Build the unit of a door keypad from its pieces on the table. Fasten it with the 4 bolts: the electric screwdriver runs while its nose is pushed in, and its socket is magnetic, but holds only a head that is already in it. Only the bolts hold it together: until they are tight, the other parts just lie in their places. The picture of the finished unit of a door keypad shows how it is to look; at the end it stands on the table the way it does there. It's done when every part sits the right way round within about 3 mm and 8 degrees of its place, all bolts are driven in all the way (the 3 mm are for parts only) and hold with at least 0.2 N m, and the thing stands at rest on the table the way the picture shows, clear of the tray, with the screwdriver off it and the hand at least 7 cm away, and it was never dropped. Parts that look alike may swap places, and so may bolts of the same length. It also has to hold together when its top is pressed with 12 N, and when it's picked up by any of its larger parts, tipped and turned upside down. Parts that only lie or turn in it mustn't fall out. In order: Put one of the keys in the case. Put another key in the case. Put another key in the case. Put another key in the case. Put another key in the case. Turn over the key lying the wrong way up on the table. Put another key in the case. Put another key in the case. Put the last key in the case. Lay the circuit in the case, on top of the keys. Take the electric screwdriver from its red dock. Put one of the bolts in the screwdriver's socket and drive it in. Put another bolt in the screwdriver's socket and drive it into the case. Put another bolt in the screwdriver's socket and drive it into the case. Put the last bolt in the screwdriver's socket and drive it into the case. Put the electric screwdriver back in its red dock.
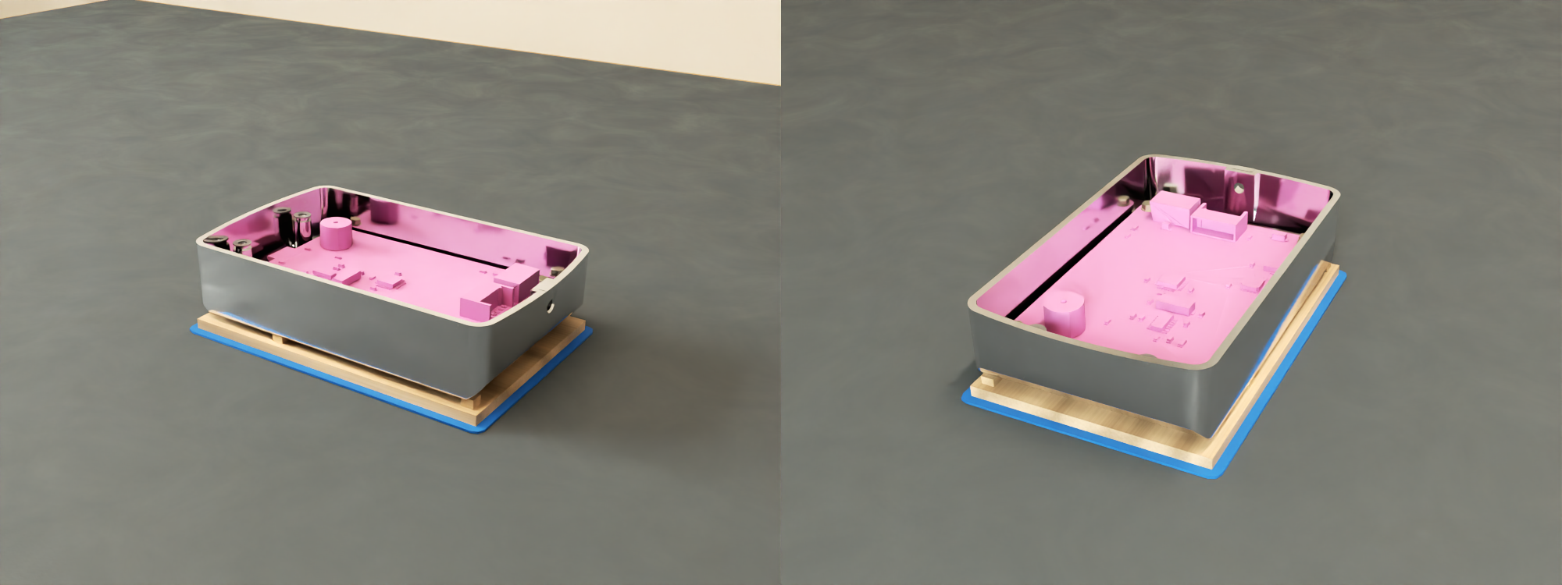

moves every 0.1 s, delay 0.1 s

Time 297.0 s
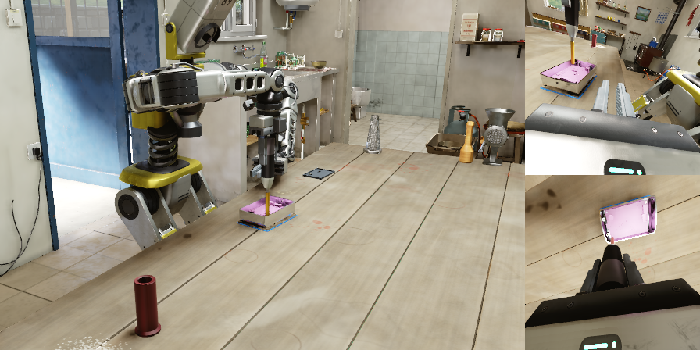C517 R504594583499600501559500581036e454538532 L495620642453506412412501547014e524569745

hold
R500499500
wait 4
R500500500
R500502500
R500504500
R500504501
R500506500
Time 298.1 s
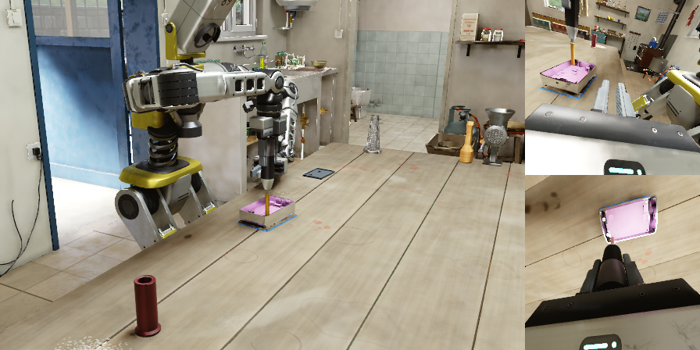C517 R504595583499600501559500581036e454539531 L495620642453506412412501547014e524569745

R500507500
hold
hold
R500505500
hold
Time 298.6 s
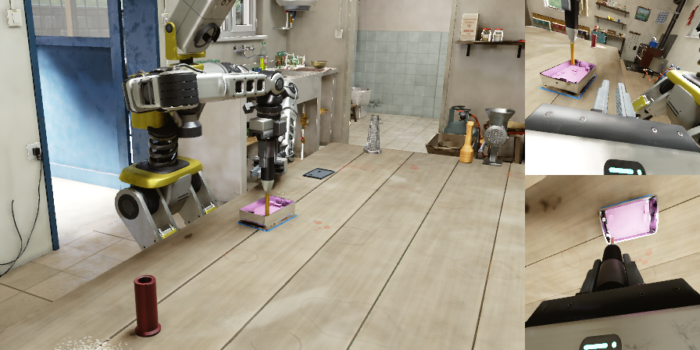C517 R504596583499600500559500581036e454539531 L495620642453505412412501547014e524569745

hold
hold
hold
hold
L500500500500500500503
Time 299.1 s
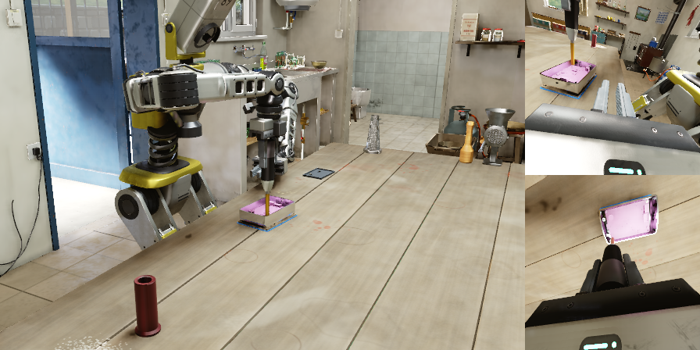C517 R504596583499600501559500581036e454539531 L495620642453505412412501547014e524569745

R500505500 L505500507
R500507500 L511500519500500500496
R500508500 L516501528504501503500
L518502532511502509500
L519502531517504515500e492480511
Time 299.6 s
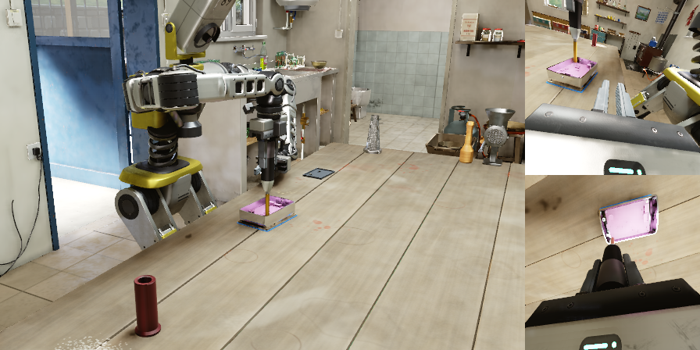C517 R504596583499600500559500581036e454540531 L499620650453507412412498547014e521565749

L518502528521505518500
L518502526524504520500
L518503526525503520503
L518503525526500517500
L517503523529496514500
